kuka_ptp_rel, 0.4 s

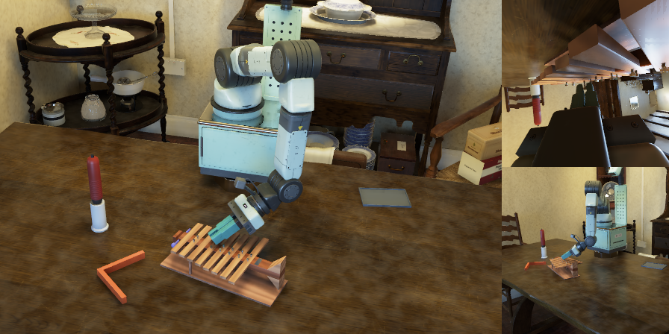R joints -36 61 -4 119 -92 56 -3, 427 16 84, 50 -69 -51, 79 61 -6, 6. Camera 1684 339 1072, -84 -16 -51, -21 98 4

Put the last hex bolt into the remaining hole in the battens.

PTP_REL {A1 -0.42, A2 0.75, A3 -0.32, A4 0.37, A5 -1.65, A6 0.12, A7 1.82}
GRIP(0.0)
